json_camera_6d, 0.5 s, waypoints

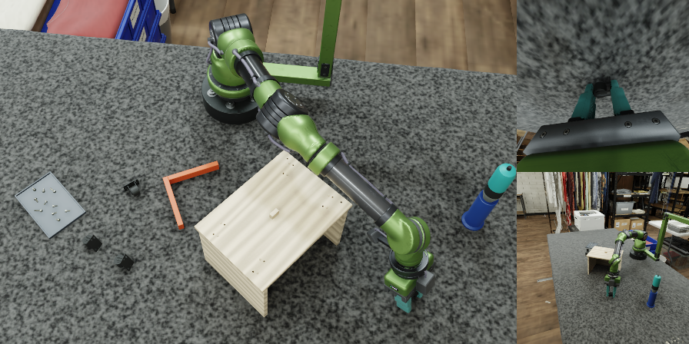R 305 253 1118, 21 66 72, 67 -63 38, 30. Camera 1108, -1 -53 -85
{"arm": {"position": [0.305, 0.253, 1.118], "rotation": [-0.709, -0.409, 0.575, 0.674, -0.634, 0.380], "gripper": 0.030}}

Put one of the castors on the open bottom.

{"arm": {"position": [0.185, 0.173, 1.008], "rotation": [-0.712, -0.471, 0.520, 0.696, -0.567, 0.440], "gripper": 0.020}}
